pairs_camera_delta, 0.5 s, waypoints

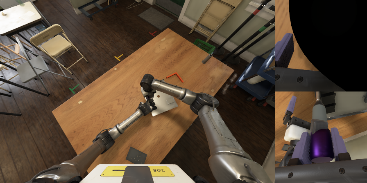R 90 36 709, 18 57 81, 92 -38 6, 36. L 78 135 826, 15 5 99, 90 40 -15, 94. Base. Head 0 69. Camera 883, 0 -36 -93

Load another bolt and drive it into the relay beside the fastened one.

R: position x=+5 y=+3 z=+1 rotation rx=+1.7 ry=+0.0 rz=+0.1 grip=-35 | L: position x=+0 y=+1 z=+0 | base forward=+0 left=+0 turn_left=+0.0
